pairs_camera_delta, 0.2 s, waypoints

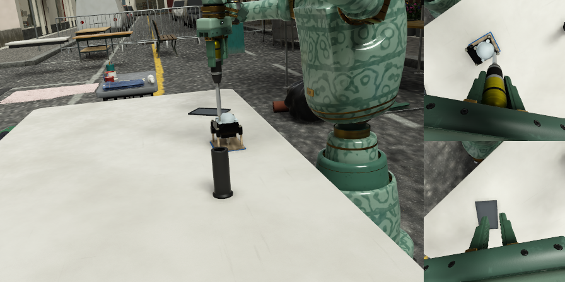R 46 -319 1609, 8 95 31, -29 32 -90, 20. L 11 -224 1221, 4 94 32, -53 30 -80, 31. Base. Camera 428, -8 -95 -31

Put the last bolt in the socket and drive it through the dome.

R: position x=+0 y=+0 z=+0 | L: position x=+0 y=+0 z=+0 grip=-10 | base forward=+0 left=+0 turn_left=+0.0
